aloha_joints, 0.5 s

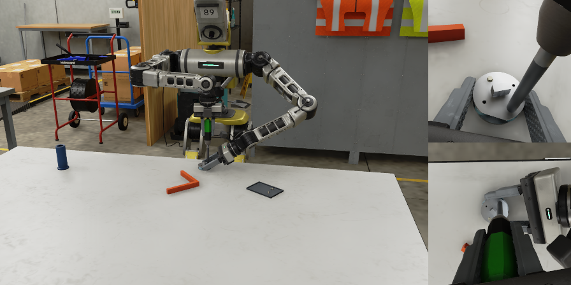R joints 88 8 -93 98 -93 88 -102, 369 43 151, 0 -1 -100, -21 98 -1, 27. L joints 42 49 -83 104 -78 17 -58, 386 36 16, 22 -83 -50, -97 -25 -1, 55. Torso joints 393. Base. Camera 2005 431 697, -92 -20 -33, -21 98 -1
[0.737, 0.851, -1.451, 1.809, -1.354, 0.297, -1.005, 0.50, 1.531, 0.138, -1.619, 1.702, -1.616, 1.529, -1.786, 0.25, 0.393, 0.000, 0.000, 0.000]

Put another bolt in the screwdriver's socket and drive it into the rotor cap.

[0.732, 0.849, -1.448, 1.804, -1.349, 0.298, -1.012, 0.60, 1.558, 0.142, -1.590, 1.711, -1.586, 1.553, -1.783, 0.00, 0.394, 0.000, 0.000, 0.000]
